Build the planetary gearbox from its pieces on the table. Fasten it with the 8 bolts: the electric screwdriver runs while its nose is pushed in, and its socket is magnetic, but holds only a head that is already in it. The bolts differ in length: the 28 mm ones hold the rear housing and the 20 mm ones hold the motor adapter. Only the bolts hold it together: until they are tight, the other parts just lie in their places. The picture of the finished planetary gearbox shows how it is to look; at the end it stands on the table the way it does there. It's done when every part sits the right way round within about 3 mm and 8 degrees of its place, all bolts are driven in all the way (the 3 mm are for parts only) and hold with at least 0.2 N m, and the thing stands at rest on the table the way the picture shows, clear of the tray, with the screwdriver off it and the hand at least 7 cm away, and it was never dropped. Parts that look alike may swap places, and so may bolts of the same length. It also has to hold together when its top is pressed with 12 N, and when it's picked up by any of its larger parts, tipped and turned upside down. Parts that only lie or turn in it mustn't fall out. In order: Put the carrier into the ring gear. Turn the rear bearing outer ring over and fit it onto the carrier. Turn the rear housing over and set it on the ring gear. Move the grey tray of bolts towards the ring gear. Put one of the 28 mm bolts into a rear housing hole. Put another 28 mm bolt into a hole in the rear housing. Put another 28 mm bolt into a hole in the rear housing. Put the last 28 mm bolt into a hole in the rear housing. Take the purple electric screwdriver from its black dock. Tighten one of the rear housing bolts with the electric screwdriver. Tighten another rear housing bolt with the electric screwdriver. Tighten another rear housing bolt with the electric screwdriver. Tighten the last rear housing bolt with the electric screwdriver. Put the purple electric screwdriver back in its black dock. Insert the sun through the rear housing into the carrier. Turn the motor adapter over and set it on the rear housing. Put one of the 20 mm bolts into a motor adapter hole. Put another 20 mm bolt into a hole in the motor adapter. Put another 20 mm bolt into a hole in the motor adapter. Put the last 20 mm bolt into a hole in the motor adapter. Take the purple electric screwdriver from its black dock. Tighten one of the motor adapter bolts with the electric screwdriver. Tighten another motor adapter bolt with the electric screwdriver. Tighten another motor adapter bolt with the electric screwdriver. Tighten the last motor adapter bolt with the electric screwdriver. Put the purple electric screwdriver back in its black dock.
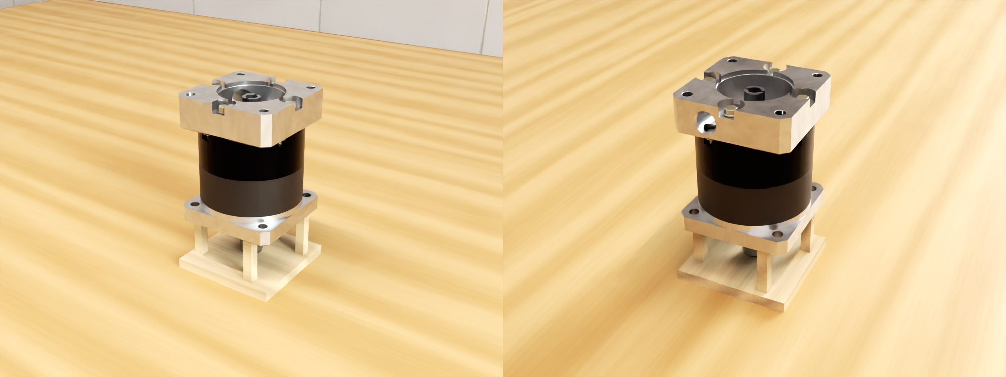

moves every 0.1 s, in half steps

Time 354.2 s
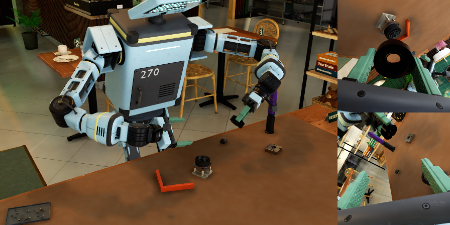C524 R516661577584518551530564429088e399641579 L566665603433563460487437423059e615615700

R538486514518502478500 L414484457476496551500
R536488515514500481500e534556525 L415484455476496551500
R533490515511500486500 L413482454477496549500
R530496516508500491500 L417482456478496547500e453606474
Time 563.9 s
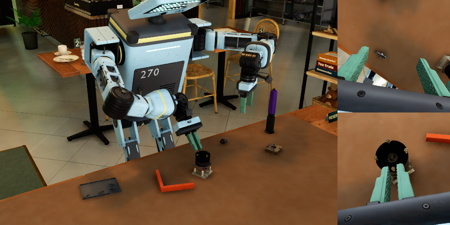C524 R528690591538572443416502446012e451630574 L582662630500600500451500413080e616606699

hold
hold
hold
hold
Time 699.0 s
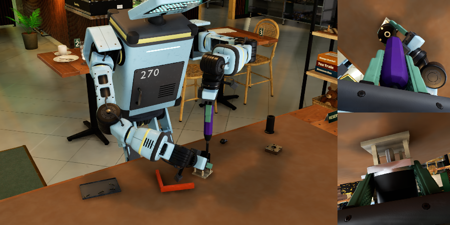C524 R533705587547557567418500557060e441650581 L536651579497600501476500403032e579600644

L500504500
hold
L502506501
L502508501
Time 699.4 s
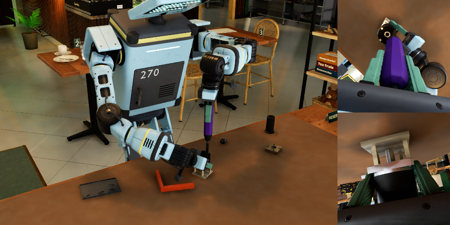C524 R533705587547557567418500557060e441649581 L536651580497600500475500403032e579600644

L503510499500500500500
L503510499
L501512498
hold
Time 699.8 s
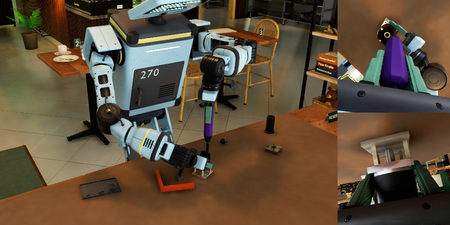C524 R533705587547557567418500557060e441649581 L536652579497600501476500403032e580601644

L501508498
hold
L500510500
hold
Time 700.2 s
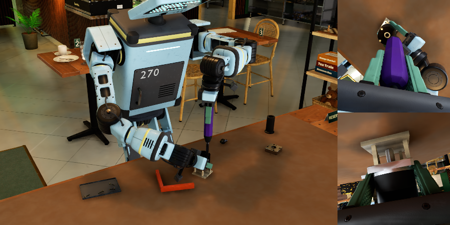C524 R533705587547557567418500557060e441649581 L536652580497600501476500403032e579601644

hold
hold
hold
hold
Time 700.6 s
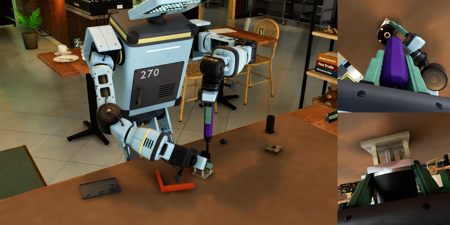C524 R533705587547557567418500557060e441649581 L536652580497600500476500403032e579601644

hold
hold
hold
hold
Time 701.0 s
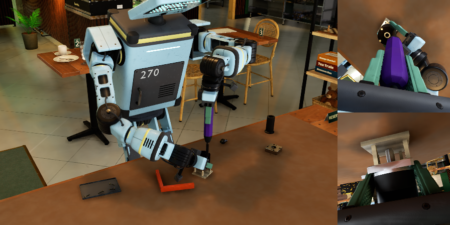C524 R533705587547557567418500557060e441649581 L536652580497600500476500403032e579601644

hold
L500508500
hold
hold
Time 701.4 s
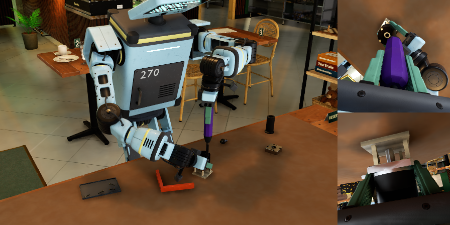C524 R533705587547557567418500557060e441649581 L536652580497600500476500403032e579601644

L502508501
hold
L500508500
hold
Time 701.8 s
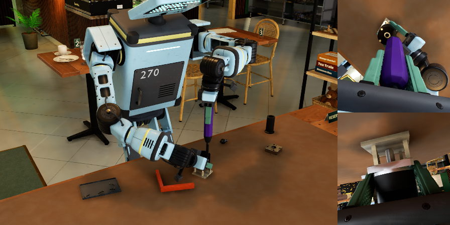C524 R533705587547557567418500557060e441649581 L536653580497600500475500403032e580601644

hold
L501510498
hold
hold
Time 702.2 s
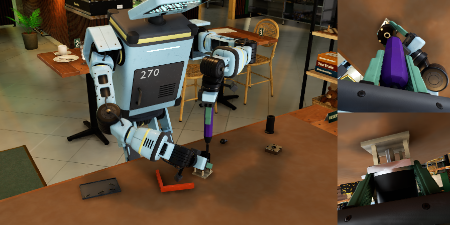C524 R533705587547557567418500557060e441649581 L536653580497600501476500403032e579601644

hold
L500508500
hold
hold
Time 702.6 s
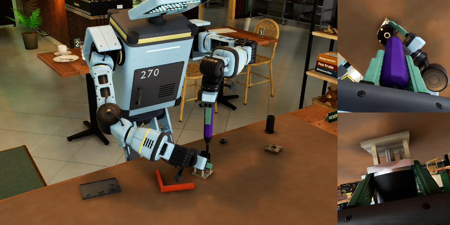C524 R533705587547557567418500557060e441649581 L536653580497600500476500403032e579601644

hold
hold
hold
hold
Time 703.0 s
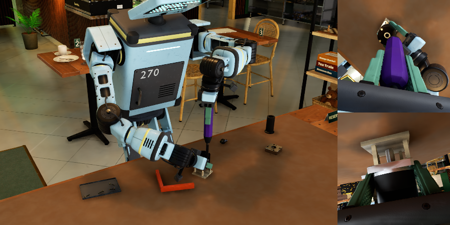C524 R533705587547557567418500557060e441649581 L536653580497600500475500403032e579601644

hold
hold
hold
L501508498
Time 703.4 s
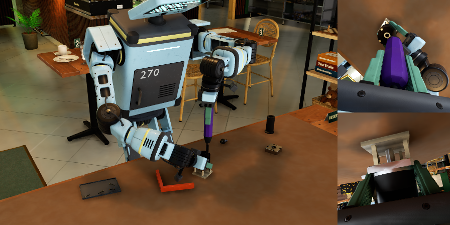C524 R533705587547557567418500557060e441649581 L536653580497600500476500403032e579601644

hold
L498508499
hold
L500508500
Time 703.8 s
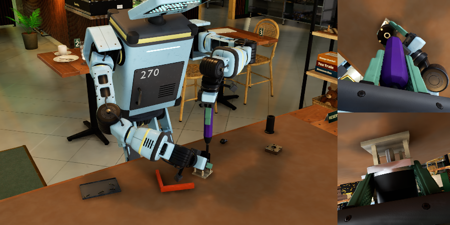C524 R533705587547557567418500557060e441649581 L536653579497600501476500403032e579601644

hold
hold
L500508500
hold
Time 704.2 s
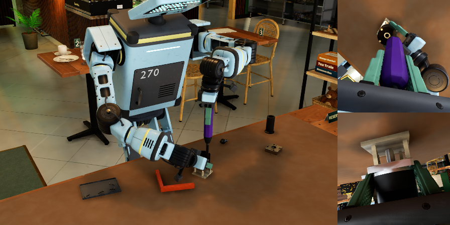C524 R533705587547557567418500557060e441649581 L536653580497600500475500403032e579601644

hold
L500508500
hold
hold
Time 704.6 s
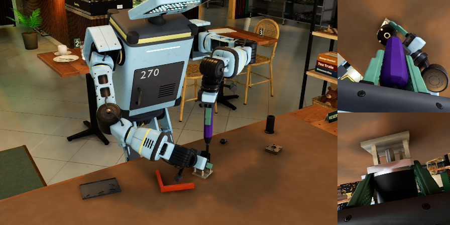C524 R533705587547557567418500557060e441649581 L536653580497600500476500403032e579601644

hold
L501508498
hold
hold
hold
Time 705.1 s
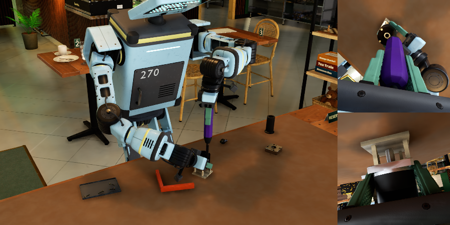C524 R533705587547557567418500557060e441649581 L536653579497600501476500403032e579602644

hold
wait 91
L500506500
L500502500
L500494500
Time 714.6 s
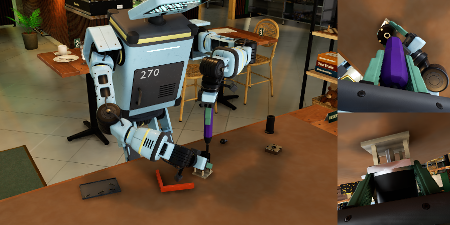C524 R533705587547557567418500557060e441649580 L536653580497600501475500403032e579601644

L503486502
L507474504500502500500
L513460513500508500500
L523462528500516500500
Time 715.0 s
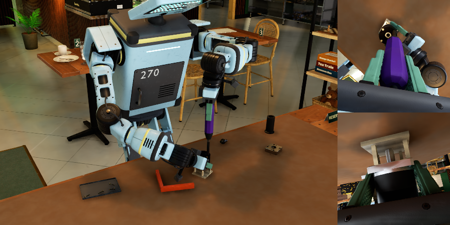C524 R533705587547557567418500557060e441650580 L537648581497600500473500404032e581599645

L537474544500526500500e544484536
L552486557500536500500
L562494568500542500500
L565504575500544500500
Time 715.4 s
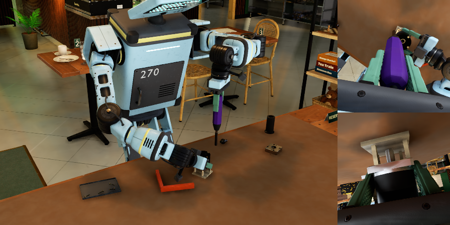C524 R533705587547557567418500557060e441649581 L547645593498600500450499413032e593598655

L566502576500546500500
L568504577501546498500e560502579
R500502500500500500524 L568504577501546498500
L568504577500546500500
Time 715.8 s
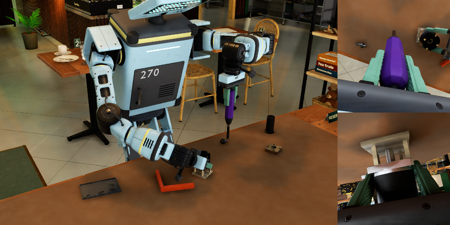C524 R533705587547557567418500557062e441650581 L562646609499600501424500435032e606599672

L568504577500548500500
L570504578501548498500
L571504579501546498500e530502596
R495498497 L570504578502546501500
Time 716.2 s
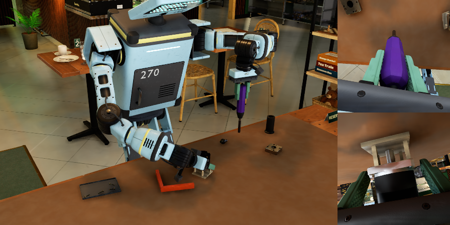C524 R533705587547557567418500557084e441650581 L577647626500600501406500466032e614601692

R490492489 L570502578502546501500
R485482479 L571500576501546498500
R479470469 L569500575501548498500
R475462461 L566500576501548498500
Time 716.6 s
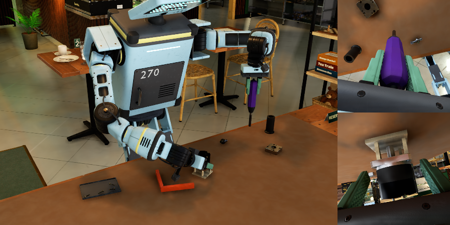C524 R530701583547557567418500557084e438648579 L592648643500600502400500500032e617603714

R473452464500500500493 L566500576500546500500
R479440480499500502500 L567502574502546501500
R490434501499502502493 L567504574503548499500
R504430521499502502500 L566504576501548498500
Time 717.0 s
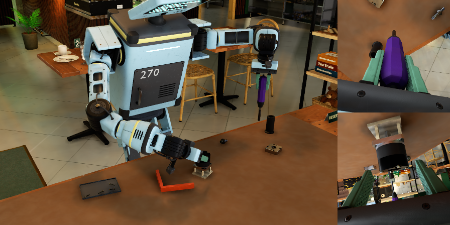C524 R526689578547558566419500558070e432642575 L607649659501600502406500535032e615603734

R514430539498502503493e482468484 L565506575501546498500
R521434557498504503500 L563508569501544498500
R529448572496506502493 L556508558500538500500
R535466580496506502500 L544510543502528501500
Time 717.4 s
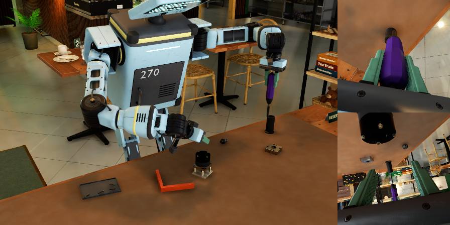C524 R530676588548560564420499560057e429637572 L619650672502600502420500560032e610603748

R541482586495504504493 L529510529503520499500
R545496588495504504500 L515510514
R544504590495506504493e540496503 L505508503500504500500
R538512587495508504500
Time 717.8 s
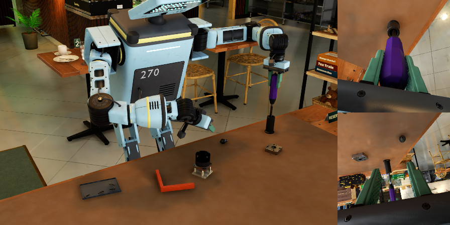C524 R540674609548565559423499564042e436636573 L624653677502600503428499570032e608603751

R534522582496506502493
R533538576496506502500
R528554569496506502497
R525568560496504502500e537526525
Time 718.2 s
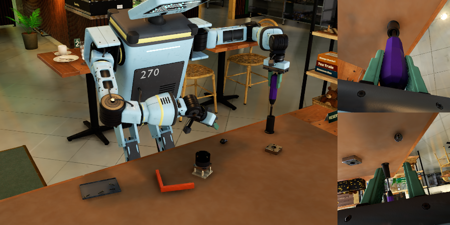C524 R547681625549568555426500567032e445639576 L624654677502600503428499570032e608603751

R520578552496504502500
R518578546
R518572544499502502500
R520556536e530526528
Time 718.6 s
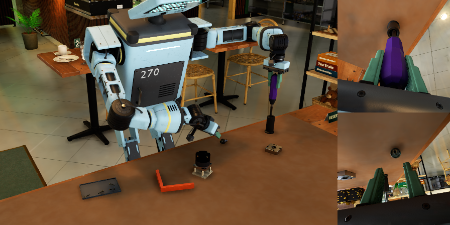C524 R552698636549569553427499569032e452647583 L624654677502600503428499570032e608603751

R518540528
R513526517498502499500
R505512510
R501506503
